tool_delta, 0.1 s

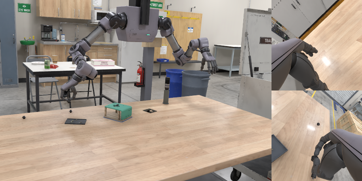R -385 468 1605, 5 100 2, -95 6 -29, 0, tips 15 35 109, 22 54 110, 5 44 68, -12 41 61, -27 39 55. L 527 289 1958, 0 100 0, -34 0 94, 96, tips 15 12 123, 26 -105 124, 5 -106 125, -16 -106 122, -40 -102 103. Base. Camera 560, 1 23 97, 100 -6 0

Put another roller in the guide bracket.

R511449493506498488501t501504498i500498498m500500500r500500500l500500500 L499500500 B500500500
